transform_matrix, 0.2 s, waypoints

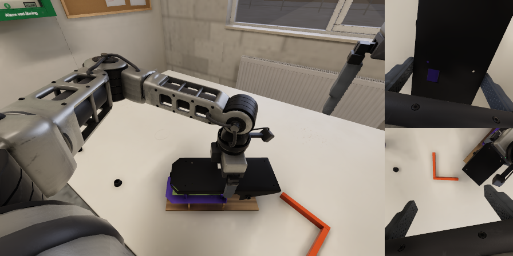R 399 -59 374, 0 0 -100, 0 100 0, 110. L 383 131 115, 5 3 -100, -82 -58 -6, 105. Base. Head 35 40. Camera 110 49 505, 63 44 -64, 57 -82 0
right matrix: -1.000 0.002 0.000 0.399 0.002 1.000 0.001 -0.059 0.000 0.001 -1.000 0.374; gripper: 0.110
left matrix: 0.576 -0.816 0.049 0.383 -0.817 -0.575 0.035 0.131 0.000 -0.060 -0.998 0.115; gripper: 0.105
base: 0.000 0.000 0.000
head: 0.610 0.697

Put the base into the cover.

right matrix: -1.000 0.002 0.001 0.399 0.002 1.000 0.001 -0.059 -0.001 0.001 -1.000 0.374
left matrix: 0.578 -0.814 0.049 0.379 -0.816 -0.577 0.036 0.137 -0.001 -0.061 -0.998 0.091; gripper: 0.090
base: 0.001 0.000 0.000
head: 0.608 0.697
